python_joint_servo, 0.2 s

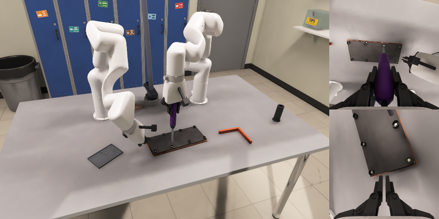R joints 52 18 -43 131 52 60 80, 436 -163 62, -24 48 -84, 90 -22 -38, 6. L joints 37 15 4 94 -1 71 51, 482 -27 251, 0 0 -100, 17 -99 0, 30. Camera 1318 -363 816, -80 28 -54, 32 95 2
right.servo_j([0.913, 0.322, -0.757, 2.294, 0.909, 1.050, 1.404])
right.gripper.move(0.006)
left.servo_j([0.645, 0.266, 0.067, 1.639, -0.019, 1.240, 0.884])
left.gripper.move(0.030)

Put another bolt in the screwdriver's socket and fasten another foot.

right.servo_j([0.922, 0.322, -0.792, 2.292, 0.859, 1.071, 1.576])
right.gripper.move(0.008)
left.servo_j([0.644, 0.265, 0.067, 1.638, -0.018, 1.241, 0.884])
left.gripper.move(0.000)
